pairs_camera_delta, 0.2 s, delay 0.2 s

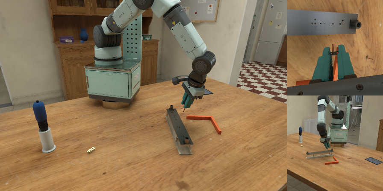R 194 38 815, -14 72 68, -29 -69 67, 14. Camera 472, 2 -92 -40

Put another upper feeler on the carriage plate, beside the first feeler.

position x=-7 y=+5 z=-12 rotation rx=+4.9 ry=-27.6 rz=-8.2 grip=-14
